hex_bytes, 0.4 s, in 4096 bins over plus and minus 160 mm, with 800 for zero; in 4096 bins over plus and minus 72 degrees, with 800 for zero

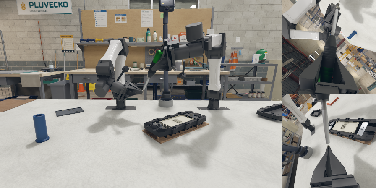R -3 159 760, 89 46 -1, -20 36 -91, 2. L 58 30 675, -96 17 22, -10 51 -85, 35. Camera 312, 0 22 98, 100 0 0

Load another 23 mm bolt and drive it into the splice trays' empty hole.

8058047FD80480082DFFD7FD7FD800800800800AAD
